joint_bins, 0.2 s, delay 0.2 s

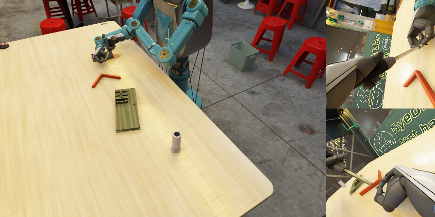R joints 37 8 -4 54 92 -72 -12, 548 -75 44, -33 92 -20, 94 33 -3, 0, tips 18 39 106, 20 51 108, 6 45 63. L joints 58 18 -69 114 -12 -91 30, 552 51 164, 56 38 -74, -79 51 -34, 0, tips 67 -96 78, 21 -32 74, 5 -29 64. Torso joints 256. Base. Camera 839 1181 833, -36 -61 -71, -87 50 1

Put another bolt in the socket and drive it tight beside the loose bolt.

126 127 126 138 126 130 136 0 128 128 128 128 128 128 128 128 128 128 128 128 128 128 128 128 0 128 128 128 128 128 128 128 128 128 128 128 128 128
